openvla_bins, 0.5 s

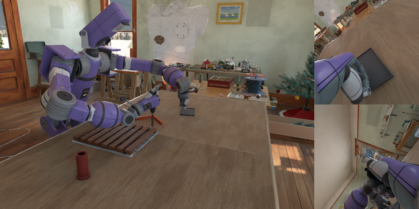R -12 -75 1128, 20 -61 77, 96 -5 -29, 0, tips 67 95 80, 21 35 77, 5 29 62, -11 27 57. L 179 44 1420, -4 97 24, -19 22 -95, 0, tips 17 -40 106, 19 -52 108, 7 -45 63, -10 -43 56. Base. Camera 1237, 2 -96 -29

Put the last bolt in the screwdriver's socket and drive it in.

127 130 128 128 128 128 0 128 128 128 128 128 128 128 128 128 128 128 128 128 121 126 128 128 128 1 128 128 128 128 128 128 128 128 128 128 128 128 128 128 128
